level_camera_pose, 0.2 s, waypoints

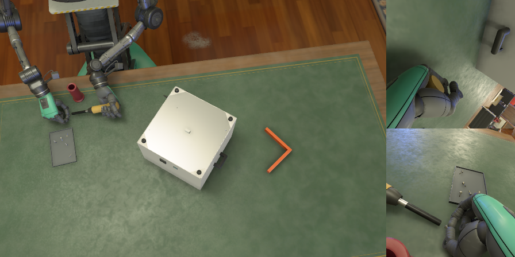R -520 1300 556, 41 91 3, 7 0 -100, 0, tips 18 40 106, 19 52 108, 7 44 66, -10 42 58, -21 41 53. L -315 1222 512, 14 -17 -98, -36 -92 11, 0, tips 36 -63 103, 20 -36 70, 5 -34 70, -9 -33 63, -22 -31 60. Base. Camera 1296, 0 93 36, 100 0 0
R370825389541591503507500400000t500500500i500500500m500500500r500500500l500500500 L421806378514483402464408511000t500500500i500500500m500500500r500500500l500500500 B500500500

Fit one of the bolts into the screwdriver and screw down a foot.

R370825389541591502506500400000t501503499i500496498l501499500 L421806378513484402464407511000t498497498i501492486m500489491r500491492l499490488 B500499500
